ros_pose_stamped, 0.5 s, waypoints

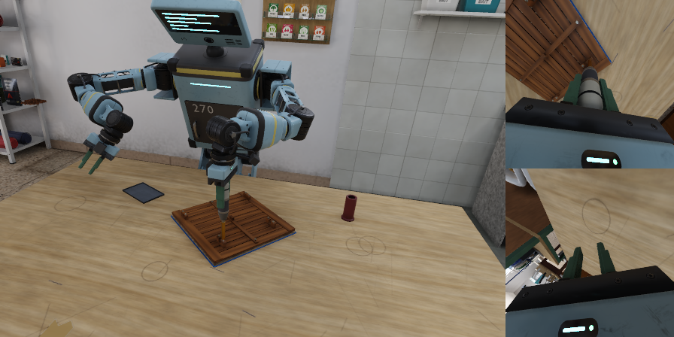R 491 -352 135, 46 -45 -77, -24 77 -59, 28. L 624 216 177, 1 1 -100, 100 -3 1, 31. Base. Camera 1394 477 646, -89 -21 -41, -24 97 4
right_pose: {position: {x: 0.4910, y: -0.3521, z: 0.1351}, orientation: {x: -0.187, y: 0.921, z: -0.283, w: 0.190}}
right_gripper: {position: 0.0278}
left_pose: {position: {x: 0.6241, y: 0.2163, z: 0.1765}, orientation: {x: 0.717, y: 0.697, z: 0.004, w: 0.000}}
left_gripper: {position: 0.0308}
base: {forward: 0.0000, left: 0.0000, turn_left: 0.000}

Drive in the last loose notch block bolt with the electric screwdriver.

right_pose: {position: {x: 0.4916, y: -0.3520, z: 0.1352}, orientation: {x: -0.187, y: 0.921, z: -0.283, w: 0.190}}
left_pose: {position: {x: 0.6239, y: 0.2173, z: 0.1701}, orientation: {x: 0.717, y: 0.697, z: 0.004, w: 0.001}}
left_gripper: {position: 0.0000}
